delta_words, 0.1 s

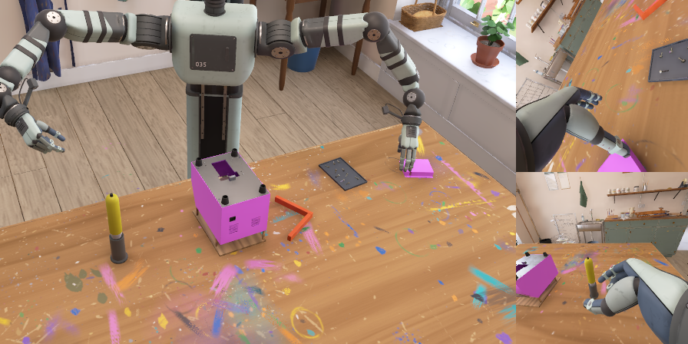R -457 932 1223, 77 62 18, 22 0 -97, 23, tips 13 15 105, 13 63 105, 5 37 62, -8 34 55. L 551 1135 1507, -1 100 0, 8 1 100, 81, tips 12 10 103, 17 -89 104, 3 -90 105, -11 -90 102. Base. Camera 1218, 4 63 78, 100 -7 0

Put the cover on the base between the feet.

R right 0 tipaway 0 open 1t500500500i500499500m500500500r500500500 L right 42 down 14 away 15 ccw 4 tipright 1t500500500i500500500m500501500r500500500 B500500500
